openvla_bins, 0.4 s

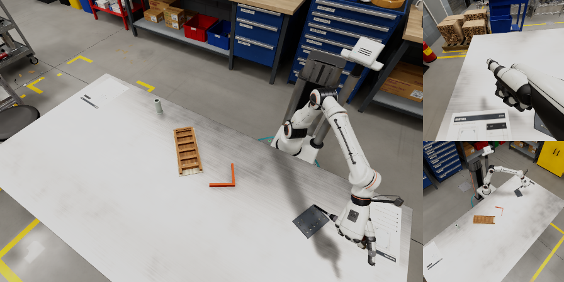R 621 418 945, 52 73 44, -72 65 -23, 0, tips 92 135 113, 32 55 91, 8 51 81, -17 51 73, -40 58 90. Base. Camera 1847, 0 -63 -78

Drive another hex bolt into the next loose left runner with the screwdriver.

153 154 149 142 121 129 0 128 128 128 128 128 128 128 128 128 128 128 128 128 128 128 128 128 128
